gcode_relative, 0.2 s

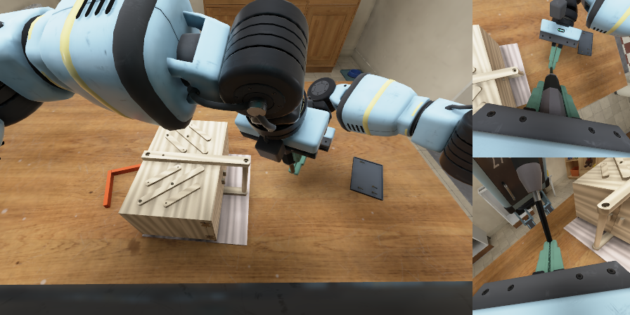R 464 -149 163, -77 41 -49, 53 83 -14, 1. L 409 -93 298, 30 -33 -90, -52 -84 13, 29. Base. Camera 179 -1 568, 62 0 -78, -1 -100 0

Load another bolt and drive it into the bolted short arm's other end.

T1 G91 G1 X0.0 Y0.0 Z0.0 A0.0 B0.0 C0.0 S0.5
T2 G91 G1 X0.5 Y-0.6 Z-1.7 A0.0 B0.0 C0.0 S0.2
